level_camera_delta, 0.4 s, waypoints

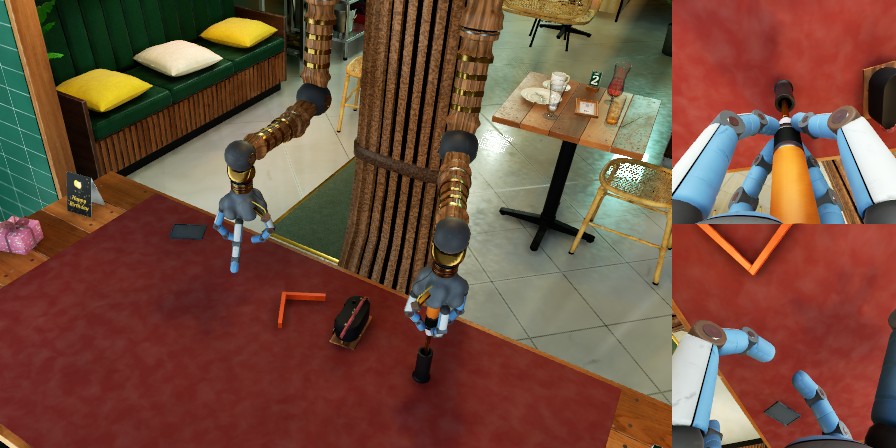R -221 1079 1402, 0 100 0, -100 0 7, 36, tips 0 -28 163, 146 0 157, 0 28 163, -145 0 158. L 281 1068 1075, -1 100 4, -100 -1 -10, 24, tips 0 25 179, 19 -1 176, -4 -19 177, -23 -2 178. Base. Camera 1267, 2 58 81, 100 -4 0

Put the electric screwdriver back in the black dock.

R500500500500500500499t500500500i500500500m500500500r500500501 L499549501499500501485t501474484i468501478m502533477r537504474 B500500500
